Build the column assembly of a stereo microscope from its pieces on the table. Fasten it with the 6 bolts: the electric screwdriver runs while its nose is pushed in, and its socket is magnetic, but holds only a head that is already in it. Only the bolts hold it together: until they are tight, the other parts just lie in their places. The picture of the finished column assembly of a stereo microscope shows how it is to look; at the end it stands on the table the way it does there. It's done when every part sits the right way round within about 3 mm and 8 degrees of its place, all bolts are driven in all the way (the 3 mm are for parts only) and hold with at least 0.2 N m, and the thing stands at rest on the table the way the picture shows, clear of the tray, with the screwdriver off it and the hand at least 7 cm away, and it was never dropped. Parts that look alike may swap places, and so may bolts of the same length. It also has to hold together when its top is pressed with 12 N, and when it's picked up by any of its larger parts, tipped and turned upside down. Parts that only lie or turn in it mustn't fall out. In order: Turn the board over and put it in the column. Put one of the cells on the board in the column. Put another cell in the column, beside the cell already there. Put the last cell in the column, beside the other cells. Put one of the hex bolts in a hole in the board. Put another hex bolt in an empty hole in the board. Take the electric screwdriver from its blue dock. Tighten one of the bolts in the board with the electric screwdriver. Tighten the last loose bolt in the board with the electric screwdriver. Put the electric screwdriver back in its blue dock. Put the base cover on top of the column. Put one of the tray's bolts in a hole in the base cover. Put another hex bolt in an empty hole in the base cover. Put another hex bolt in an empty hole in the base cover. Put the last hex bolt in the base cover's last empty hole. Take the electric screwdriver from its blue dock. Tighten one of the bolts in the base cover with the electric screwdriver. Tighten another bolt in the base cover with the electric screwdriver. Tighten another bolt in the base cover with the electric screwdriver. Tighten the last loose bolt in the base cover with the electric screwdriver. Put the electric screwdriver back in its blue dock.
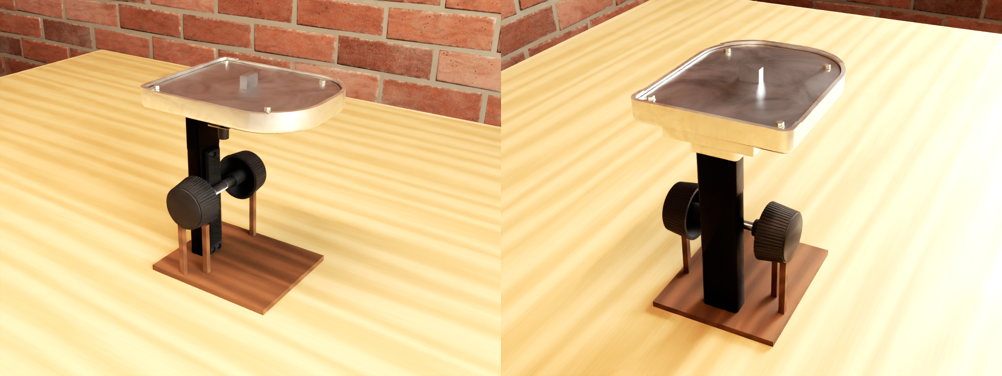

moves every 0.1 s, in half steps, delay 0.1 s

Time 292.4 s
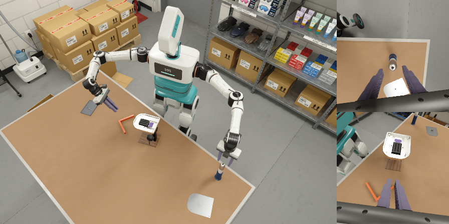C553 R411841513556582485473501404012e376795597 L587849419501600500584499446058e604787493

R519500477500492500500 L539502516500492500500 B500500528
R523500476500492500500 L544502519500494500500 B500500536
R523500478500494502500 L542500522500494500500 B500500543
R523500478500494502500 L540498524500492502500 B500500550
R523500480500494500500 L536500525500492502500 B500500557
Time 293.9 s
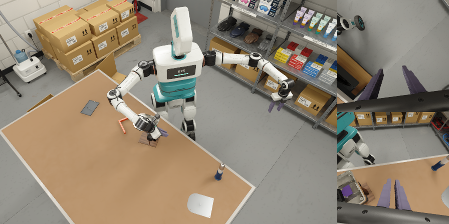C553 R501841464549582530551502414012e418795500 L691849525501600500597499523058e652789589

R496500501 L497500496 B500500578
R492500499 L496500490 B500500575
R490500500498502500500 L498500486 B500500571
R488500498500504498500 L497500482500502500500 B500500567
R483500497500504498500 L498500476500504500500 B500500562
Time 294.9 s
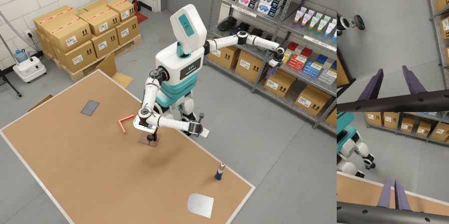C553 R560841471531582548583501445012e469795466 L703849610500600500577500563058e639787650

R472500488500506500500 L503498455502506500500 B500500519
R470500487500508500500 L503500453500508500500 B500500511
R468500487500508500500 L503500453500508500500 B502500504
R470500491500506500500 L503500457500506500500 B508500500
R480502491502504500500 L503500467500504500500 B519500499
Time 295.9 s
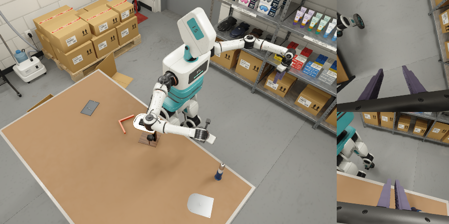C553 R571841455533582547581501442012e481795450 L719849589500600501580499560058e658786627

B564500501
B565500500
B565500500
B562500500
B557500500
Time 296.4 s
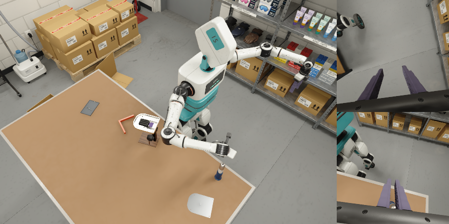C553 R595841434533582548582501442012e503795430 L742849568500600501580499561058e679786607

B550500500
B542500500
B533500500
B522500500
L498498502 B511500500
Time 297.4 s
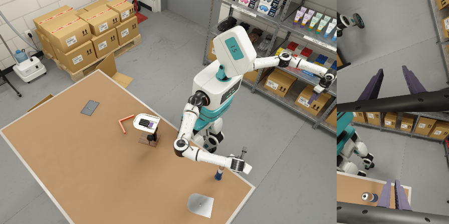C553 R603841411537582544575501434012e507795418 L764849530500600500585500553058e704786569

R450498492500510500500 L492500426502512498500 B501500435
R459498496500508500500 L489500443500510498500 B500500431
R472500500500506500500 L492500463 B500500431
L495500483500502500500 B500500434
R506498501500498500500 L503500506 B500500442
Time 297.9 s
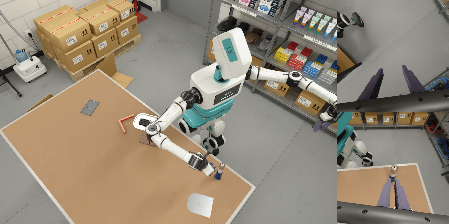C553 R559841408550582529549501413012e471795445 L749849467501600501598499522058e702786523

R520500499500494500500 L512500526500496500500 B500500453
R536500496500492500500 L524500547498492498500 B500500467
R547500492500490500500 L532500562498490500500 B500500482
R555498491500488502500 L538500573500488500500
R553500492500488502500e540494461 L533502568500488500500
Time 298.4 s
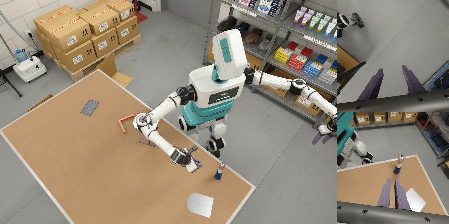C553 R550841410552581526543501410012e468796449 L744849455501600501599499515058e706786522

R538500494500492500500 L522502549500492502500
R518500497 L510500527500496502500
R506502497 L502498510500498500500
hold
hold
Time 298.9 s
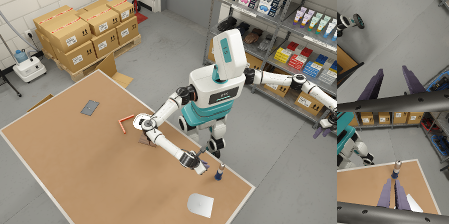C553 R557841409550582528548501412012e473795445 L748849465501600501598499520058e709786529

hold
hold
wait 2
R500500500500500500514
R499508492496496503500
R499518484492492503500
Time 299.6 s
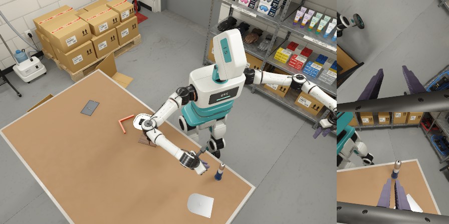C553 R557842408550582528549500413012e473795445 L748849465501600501598499520058e709786528

R497536470485486506500
R495552454480478511500
R497570442474470516500
R500582433471466519500
R499586429471462521500
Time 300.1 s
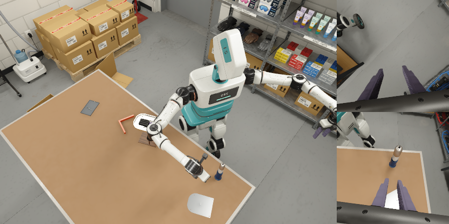C553 R556858395534592521568491427026e483798438 L748849465501600501598499520058e709786528

R497586430471460521500
R495584428473460522500
R493582428474460524500
R496580434477464524500
R497578442481468521500
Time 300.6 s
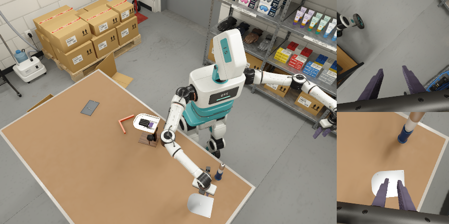C553 R555878378511599509590494456026e499802432 L749849465501600501598499520058e709786528

R495570456486476516500
R495560470491484509500
R497544484495492505500
R499528496
R500514500
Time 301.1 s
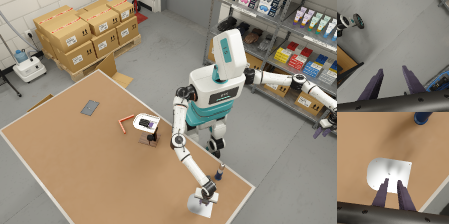C553 R554894369499600502596501472026e513808430 L748849465501600501598499520058e709786528

hold
hold
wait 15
R500500500500500500492
R498504502
R495508505
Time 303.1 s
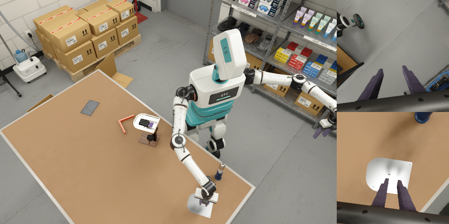C553 R554895369499600501596501472026e513809430 L748849465501600501598499520058e709786528

R491518506
R487526506
R487530508
R491528507
R495522505500502500500
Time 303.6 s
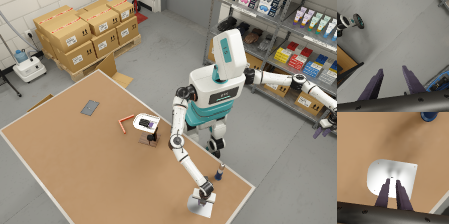C553 R551902371499600501596501472018e511812431 L748849465501600501598499520058e709786528

R496516503
R500512500
R500506500
R500502500
hold
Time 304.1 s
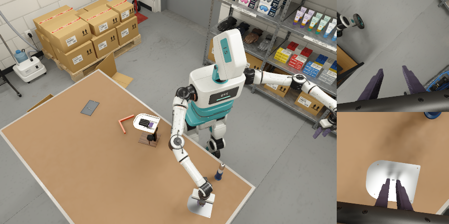C553 R551905372499600501596501471018e511813431 L748849465501600501598499520058e709786528

hold
R500500500500500500482
hold
hold
hold
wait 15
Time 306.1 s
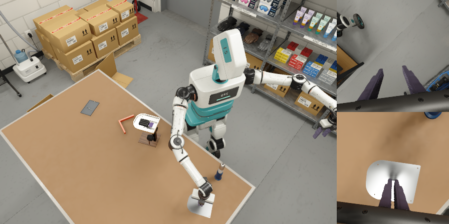C553 R551905372499600501596501471007e511813431 L748849465501600501598499520058e709786528

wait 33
R500496500 L500496500
R500490500 L500490502
R500478498 L500486500
R500464498 L500486500
R502450500 L500488498
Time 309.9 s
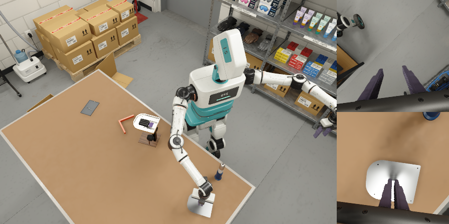C553 R551901372499600501596501471007e510811431 L748846465501600501598499520058e708785528

R502440500 L500490500
R502428498
R500418498
R500412500 L500500500
R500408500e488452498
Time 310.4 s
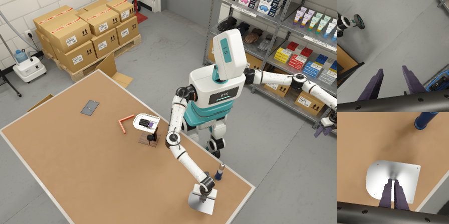C553 R551881371499600501596501471007e505802430 L749845465501600501598499520058e708785528

R500404500
R498402500
R498400502
R500404502
R502418500
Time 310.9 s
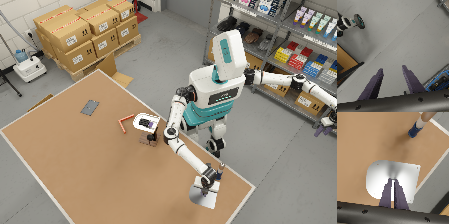C553 R550857371499600501596501471007e504792430 L748845465501600501598499520058e708786528

R502434498
R500452498
R500468500
R500484502
hold
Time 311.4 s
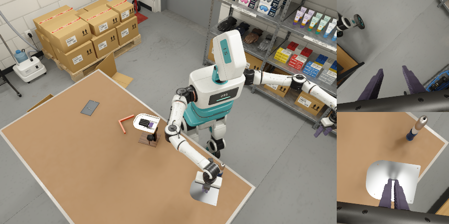C553 R551842371499600501596501471007e505785430 L748845465501600501598499520058e708786528

hold
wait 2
R502498500 L500500502 B500500503
R512498498500498500500 L506500513500498500500 B500500513
R536498496500494500500 L516500538500494500500 B500500529
R560498497498488500500 L524500563500490500500 B500500544
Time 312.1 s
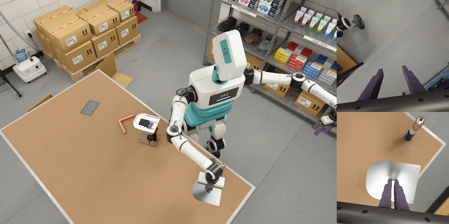C553 R557843370500600502597501475007e508785429 L751845471501600501597499524058e708786531

R575496500498486502500 L526502577498488500500 B500500556
R569498503498488502500 L520502574498488500500 B500500564
R554498506498492500500 L510500561500490502500 B500500568
R535498505498494498500 L503498542500494502500 B500500569
R516498501 L499498520 B500500566
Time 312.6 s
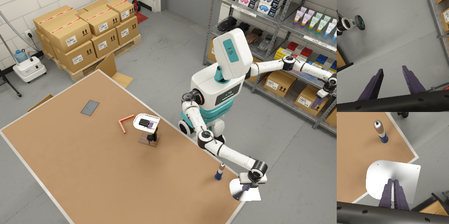C553 R612842374498600501600502507007e549785420 L764845532500600501584499554058e707787575

R498498498500500500500 L500500500 B500500559
R481498493500504500500 L500500474502504500500 B500500549
R461500484500508498500 L502498451502508500500 B500500535
R444500477500510498500 L506498434500510500500 B500500519
R431500472502512500500 L508498420500512500500 B498500506
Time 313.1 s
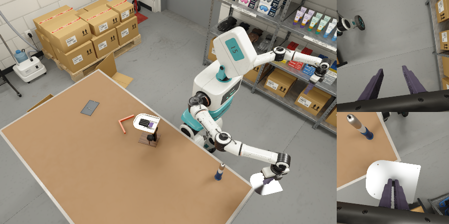C553 R637842382499600500597501522007e569785415 L763845561500600500575500566058e697787598

R433498476502512500500 L506500422502512500500 B491500500
R451498483502508500500 L503500445502508500500 B481500499
R473496494500504500500 L500498474500504498500 B471500500
R490494502 B461500501
B453500501
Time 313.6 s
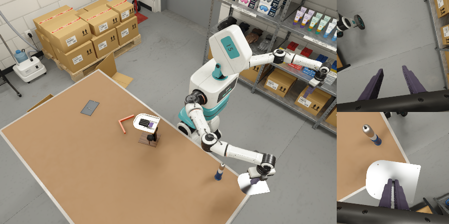C553 R617843386499600501599501516007e551785420 L755845556500600501580499561058e691786595

B446500501
L498498500 B440500501
R498498502 B436500501
R496498501 L500498498 B434500500
B433500500
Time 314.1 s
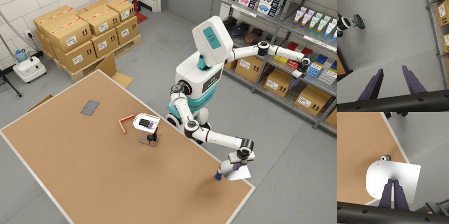C553 R596842406499600501599501516007e532785437 L733845577501600501579499561058e672786614

B434500501
R502498502 L501500504 B437500501
B442500501
R500500500 L502502498 B448500500
R500500498 B455500500
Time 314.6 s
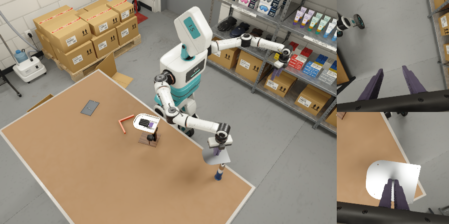C553 R571842430499600501599501517007e506785461 L708845601501600501579499561058e646786638

B463500500
B472500501
B482500500
B492500500
R500502498500502502500 L501502496 B499500497
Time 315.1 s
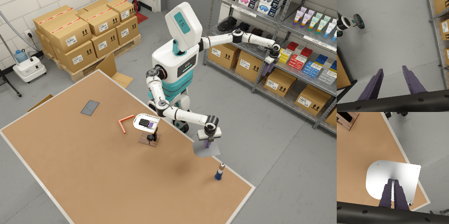C553 R558842441499600501599501517007e492785473 L696845611501600501579499561058e632786650

R491500495 L502502488500502500500 B501500491
R478500491500504500500 L500500476500504500500 B500500483
R466498489500506498500 L498496464500506500500 B500500475
R462498490500506498500 L497498456500506500500 B500500468
R464500491502506500500 L499500456500506500500 B499500461
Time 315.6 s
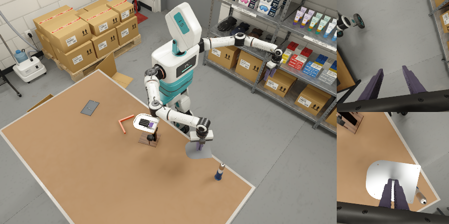C553 R544842436499600500600501507007e482785474 L696845593501600501584499554058e635786640

R465500493502506502500 L498500460500506500500 B499500455
R463498496500506500500 L494498462500506500500 B500500449
R465498495500506500500 L494500462500506500500 B500500444
R469498499500506500500 L492500463500506498500 B500500438
R470498501500506500500 L491500467500506498500 B500500433
